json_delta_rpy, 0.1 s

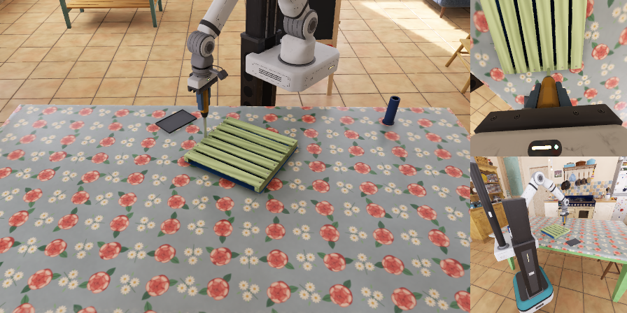R 70 -557 948, -1 0 -100, 22 -98 0, 29. Base. Camera 957 -1316 1672, -54 55 -64, 72 69 0

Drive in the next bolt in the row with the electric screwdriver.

{"arm": {"grip": 0.08}}
